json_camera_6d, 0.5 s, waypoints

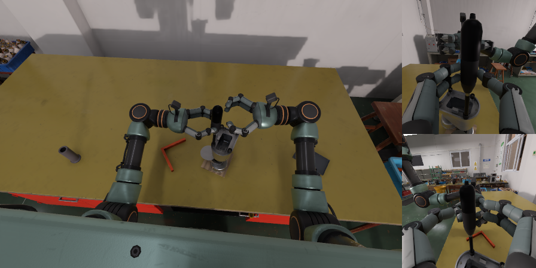R 75 -56 540, -100 0 -1, 0 -84 54, 47, tips 0 -33 130, 12 32 131, -12 32 131. L 40 -32 578, 99 11 -7, -13 84 -53, 26, tips 0 22 145, 12 -21 146, -12 -22 146. Base. Camera 799, 0 -54 -84
{"right": {"position": [0.075, -0.056, 0.540], "rotation": [0.005, -0.540, -0.842, -0.004, -0.842, 0.540], "gripper": 0.047, "thumb": [0.000, -0.033, 0.130], "index": [0.012, 0.032, 0.131], "middle": [-0.012, 0.032, 0.131]}, "left": {"position": [0.040, -0.032, 0.578], "rotation": [0.002, -0.536, -0.844, -0.130, 0.837, -0.531], "gripper": 0.026, "thumb": [0.000, 0.022, 0.145], "index": [0.012, -0.021, 0.146], "middle": [-0.012, -0.022, 0.146]}, "base": [0.000, 0.000, 0.000]}

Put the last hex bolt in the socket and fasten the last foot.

{"right": {"position": [0.076, -0.056, 0.540], "rotation": [0.005, -0.540, -0.841, -0.004, -0.841, 0.540], "gripper": 0.047, "thumb": [0.000, -0.033, 0.129], "index": [0.012, 0.032, 0.131], "middle": [-0.012, 0.032, 0.131]}, "left": {"position": [0.039, -0.029, 0.581], "rotation": [0.006, -0.541, -0.841, -0.129, 0.834, -0.537], "gripper": 0.012, "thumb": [0.000, -0.001, 0.135], "index": [0.012, -0.002, 0.138], "middle": [-0.012, -0.005, 0.141]}, "base": [0.000, 0.001, 0.000]}
